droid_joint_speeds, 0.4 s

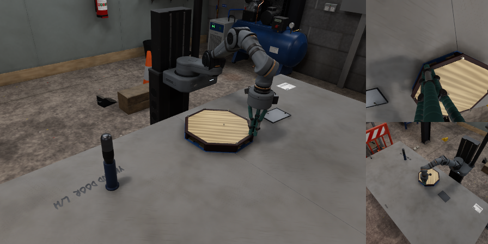R joints -18 41 45 66 -23 81 -69, 635 -123 56, 0 0 -100, 40 -91 0, 9. Torso joints 610. Base. Camera 1183 -1043 715, -63 58 -52, 66 75 4

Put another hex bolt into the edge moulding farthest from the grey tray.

[-0.01, 0.02, -0.03, 0.03, 0.00, -0.01, -0.01, 0.93, 0.000, 0.000, 0.000, 0.000]
